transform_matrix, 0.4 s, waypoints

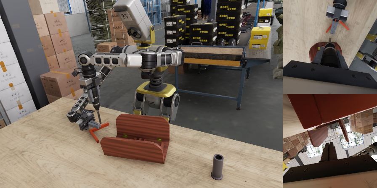R 481 -87 843, -2 100 -7, -100 -2 8, 2. L 489 -47 1040, 0 1 -100, -100 -3 0, 38. Base. Camera 1087 664 1462, -74 -52 -43, -53 84 -10
right matrix: -0.080 -0.997 -0.023 0.481 -0.076 -0.016 0.997 -0.087 -0.994 0.082 -0.075 0.843; gripper: 0.002
left matrix: 0.026 -1.000 0.000 0.489 -1.000 -0.026 0.005 -0.047 -0.005 0.000 -1.000 1.040; gripper: 0.038
base: 0.000 0.000 0.000

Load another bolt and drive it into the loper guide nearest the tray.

right matrix: -0.001 -1.000 -0.020 0.488 -0.003 -0.020 1.000 -0.070 -1.000 0.001 -0.003 0.846; gripper: 0.000
left matrix: 0.027 -1.000 0.000 0.489 -1.000 -0.027 0.004 -0.047 -0.004 0.000 -1.000 1.041; gripper: 0.000
